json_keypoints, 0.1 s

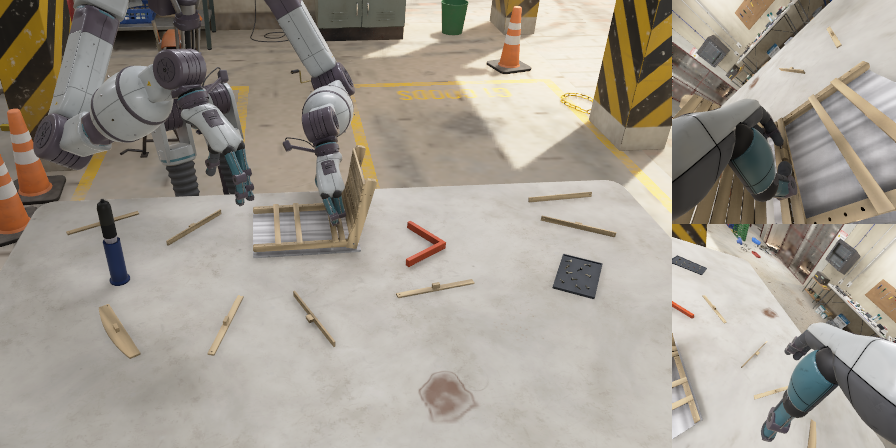R 650 -297 283, 0 0 -100, 100 0 0, 119, tips 21 -13 152, 30 130 154, 6 130 155. L 615 28 40, 12 10 -99, -88 47 -6, 18, tips 24 -30 133, 26 -82 135, 9 -55 90. Base. Camera 1740 -898 966, -65 54 -54, 64 77 0
{"right": {"points": [650.5, -296.2, 403.3, 580.8, -296.4, 283.4, 719.8, -296.7, 283.2], "thumb": [21.3, -13.5, 151.9], "index": [30.0, 129.6, 153.6], "middle": [5.7, 130.3, 154.5]}, "left": {"points": [600.2, 16.0, 158.1, 597.7, 37.0, 38.4, 631.3, 18.8, 40.6], "thumb": [24.0, -29.8, 133.0], "index": [25.9, -82.2, 134.9], "middle": [8.7, -54.6, 90.0]}, "base": [0.0, 0.0, 0.000]}

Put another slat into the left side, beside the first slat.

{"right": {"points": [650.5, -296.2, 403.3, 580.8, -296.2, 283.4, 719.8, -296.6, 283.1], "thumb": [21.3, -13.4, 152.0], "index": [30.0, 129.5, 153.6], "middle": [5.7, 130.2, 154.5]}, "left": {"points": [600.3, 16.0, 163.1, 599.3, 36.1, 43.5, 629.7, 19.7, 45.5], "thumb": [24.1, -33.5, 133.0], "index": [25.9, -82.3, 134.9], "middle": [8.7, -54.6, 93.0]}}
